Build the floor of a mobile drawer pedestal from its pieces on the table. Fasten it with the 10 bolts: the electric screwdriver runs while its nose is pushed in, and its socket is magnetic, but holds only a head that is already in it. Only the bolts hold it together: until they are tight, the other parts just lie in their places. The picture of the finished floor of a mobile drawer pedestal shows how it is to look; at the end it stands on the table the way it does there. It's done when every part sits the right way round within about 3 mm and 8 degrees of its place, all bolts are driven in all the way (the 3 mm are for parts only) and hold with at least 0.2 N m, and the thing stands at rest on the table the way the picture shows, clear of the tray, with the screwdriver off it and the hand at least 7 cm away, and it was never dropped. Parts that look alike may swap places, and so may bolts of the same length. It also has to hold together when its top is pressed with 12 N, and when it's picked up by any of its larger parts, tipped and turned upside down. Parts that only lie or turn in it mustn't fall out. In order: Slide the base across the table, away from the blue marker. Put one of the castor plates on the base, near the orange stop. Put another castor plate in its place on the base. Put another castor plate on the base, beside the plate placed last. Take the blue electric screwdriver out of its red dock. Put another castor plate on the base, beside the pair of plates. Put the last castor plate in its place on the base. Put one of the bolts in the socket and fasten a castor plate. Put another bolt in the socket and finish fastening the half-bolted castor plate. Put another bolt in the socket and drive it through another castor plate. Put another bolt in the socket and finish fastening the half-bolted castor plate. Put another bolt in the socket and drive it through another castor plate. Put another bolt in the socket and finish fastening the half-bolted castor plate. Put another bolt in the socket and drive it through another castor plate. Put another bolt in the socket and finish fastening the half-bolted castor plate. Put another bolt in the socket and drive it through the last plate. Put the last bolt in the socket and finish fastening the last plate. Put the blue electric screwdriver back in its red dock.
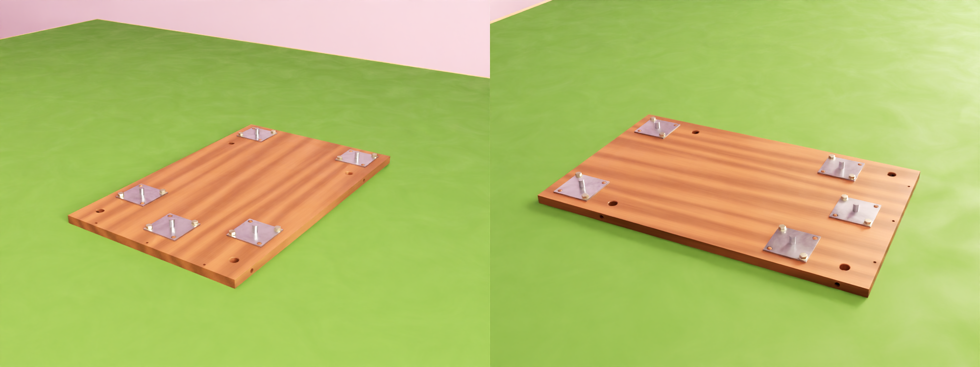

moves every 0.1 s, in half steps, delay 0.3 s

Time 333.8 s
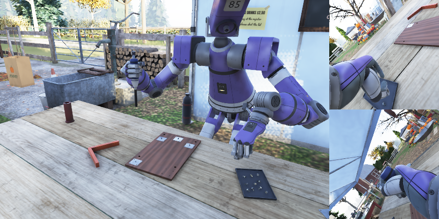C521 R482544488582491443443492418000t535564603i520537568m505537568r491533563e484594590 L571612420502600493575503566004t517467606i518439608m506457574r490460566e653589469

L572502428502444502500
Rt498503498 L574502428502442502500
L574500428502442502500
Rr498510492 L576500428502444502500
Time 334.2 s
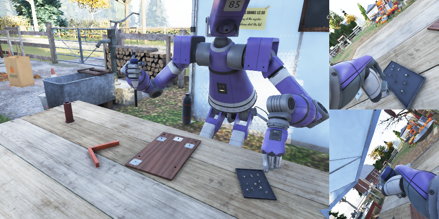C521 R482544488582491443443492418000t535564603i520537568m505537568r491533563e484594590 L586613405503600497542502591004t517467606i518439608m506457574r490460566e654589470

Rt499503498 L572500428500444502500
L570502430500446502500
L561502437500450502500
L549500451500460500500
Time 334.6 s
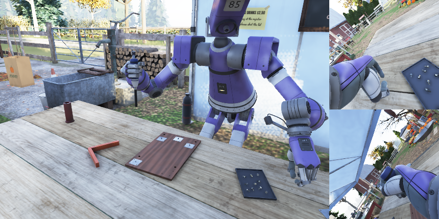C521 R482544488582491443443492418000t535564602i520537568m505537568r491533563e484594590 L602613390502600500502500600004t517467606i518439608m506457574r490460566e651589467

L537500465500470500500
Rt498504498m501507490 L521500478498484500500
Ri502507490 L510500488498492500500
Rr499511492
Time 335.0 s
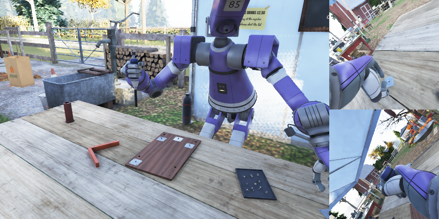C521 R482544488582491443443492418000t535565602i520537568m505537568r490533563e484594590 L615613377500600501467499594004t517467606i518439608m506457574r490460566e646588462

hold
Rt500501499
Rr499510491
hold
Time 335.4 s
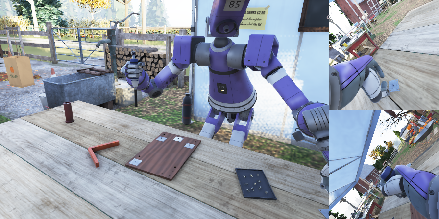C521 R482544488582491443443492418000t534565602i520537568m506537568r490533563e484594590 L618613374500600500459499591004t517467606i518439608m506457574r490460566e644587460

Rm500507490
Rt499501500
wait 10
Rr500511492
hold
hold
Ri501507490
hold
Rr499511492
hold
Rt499502499
Rm500507490r498510492
Rt499503498
Rt498503498
hold
Rr499510491
hold
Rt498503498
hold
hold
Rt499502499
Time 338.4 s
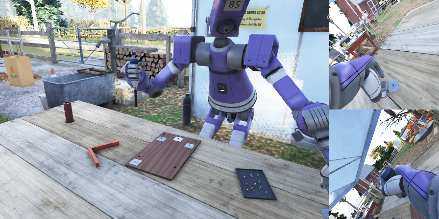C521 R482544488582491443443492418000t535564602i520537568m505537568r491533563e484594590 L618613374500600500459500591004t517467606i518439608m506457574r490460566e644587460

Rt500501500
hold
hold
hold
Rt499502499
Rt499502498
Rt499503498r499511492
hold
hold
hold
hold
Rt498503498
hold
Rt498504498i501507489
hold
hold
hold
hold
Rt499504497
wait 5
Ri502507489
Rt499504497
hold
Rt499502499
Rt499501500
hold
Rt500501500
hold
Rr499510491
L500502500
L500508500
L498520500
Rt499502499 L496534500
L496542498500498500500
Rm500507491 L496544498
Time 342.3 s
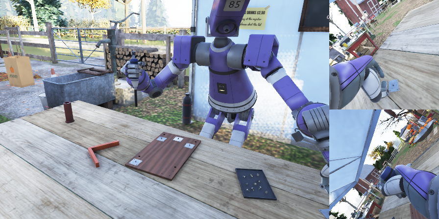C521 R482544488582491443443492418000t536564603i520537568m505537568r491533562e484594590 L618614374500600500459500591004t517467606i518439608m506457574r490460566e644587460

L496540498
L498530500
Ri501508490 L500518500
L500512500
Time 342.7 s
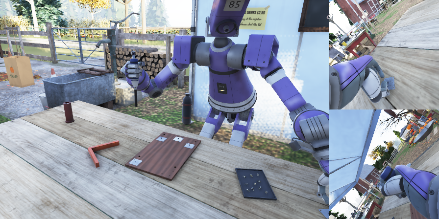C521 R482544488582491443443492418000t535564603i520537568m505537568r491533562e484594590 L617622374500600500459499591004t517467606i518439608m506457574r490460566e643590462

hold
Rr499511492
hold
Rt498502498
